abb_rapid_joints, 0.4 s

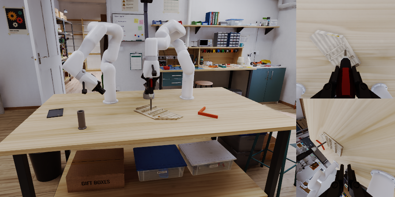R joints 104 17 -149 149 39 88 -32, 303 -380 922, 3 74 -67, -55 -55 -63, 8. L joints -68 -26 106 106 27 68 30, 405 -58 979, 1 0 -100, 0 -100 0, 28. Camera 1562 -283 1245, -94 17 -30, 17 98 0
T_ROB_R: MoveAbsJ [104.3,16.6,-149.1,149.1,39.1,87.6,-31.7], vmax, fine, tool0;
T_ROB_R: g_MoveTo 8.0;
T_ROB_L: MoveAbsJ [-67.8,-26.4,105.8,105.9,26.9,68.1,29.6], vmax, fine, tool0;
T_ROB_L: g_MoveTo 28.3;

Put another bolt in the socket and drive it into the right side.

T_ROB_R: MoveAbsJ [98.6,22.2,-148.7,146.4,33.6,88.4,-2.4], vmax, fine, tool0;
T_ROB_R: g_MoveTo 9.0;
T_ROB_L: MoveAbsJ [-67.7,-26.4,105.8,105.8,26.9,68.2,29.6], vmax, fine, tool0;
T_ROB_L: g_MoveTo 0.1;
